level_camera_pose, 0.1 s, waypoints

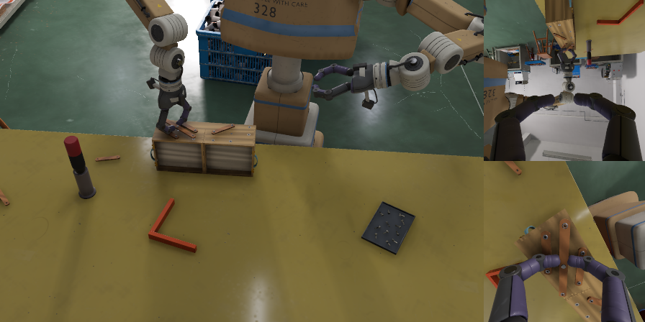R -177 894 1044, 1 100 -1, 63 0 78, 8, tips 0 -14 129, 0 11 130. L 183 682 971, -92 31 24, -25 0 -97, 26, tips 0 22 130, 0 -21 131. Base. Camera 1781, 1 70 71, 100 -1 0
R456724511501600499563500578008t500500500i500500500 L546671493408531524475500403026t500500500i500500500 B500500500

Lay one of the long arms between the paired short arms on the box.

R456724511502600500563499578000t500503499i500495497 L546671493408532524475501403025t500499500 B500501500
